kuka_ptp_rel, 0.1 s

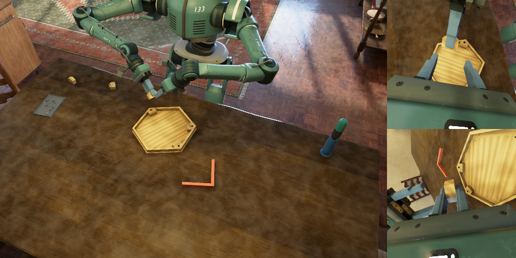R joints 84 48 -96 123 58 -35 -68, 449 -25 215, 41 67 -62, -21 -59 -78, 19. L joints 79 39 -74 100 -75 69 -59, 458 38 251, -5 -61 -79, -91 36 -22, 58. Torso joints 393. Base. Camera 1258 502 1111, -59 -24 -77, -38 92 0

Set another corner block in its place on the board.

R: PTP_REL {A1 0.01, A2 -0.60, A3 -0.17, A4 -0.23, A5 -1.00, A6 0.61, A7 -0.91}
R: GRIP(0.3)
